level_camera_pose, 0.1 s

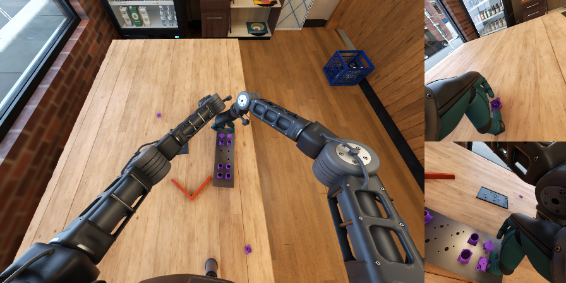R 58 653 358, 10 98 -16, -98 13 16, 19, tips 17 23 106, 17 72 108, 6 43 74, -10 41 66. L -16 684 515, 13 99 10, 63 -1 -78, 19, tips 17 -23 106, 17 -71 108, 6 -44 74, -10 -40 66. Base. Head 7 65. Camera 687, 0 91 42, 100 0 0
R514663340510598484402513516019t500500500i500500500m500500500r500500500 L496671379513599510563499422019t500500500i500500500m500500500r500500500 B500500500 E500500

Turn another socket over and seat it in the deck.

R514661340510598484402513516019 L496672379514599510563500422019i500501500
